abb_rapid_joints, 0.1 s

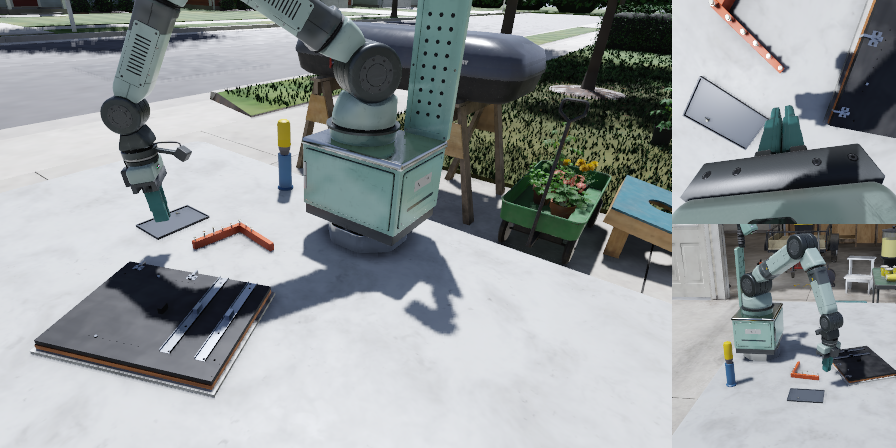R joints 35 50 -4 104 9 33 -3, 358 -303 87, -8 11 -99, 69 72 2, 6. Camera 778 489 527, -70 -53 -48, -61 79 3
MoveAbsJ [35.4,50.5,-4.0,103.9,9.4,33.4,-2.7], vmax, fine, tool0;
g_MoveTo 6.1;

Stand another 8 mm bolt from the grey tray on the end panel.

MoveAbsJ [31.7,47.8,-3.1,110.6,3.7,21.9,-9.0], vmax, fine, tool0;
g_MoveTo 3.5;
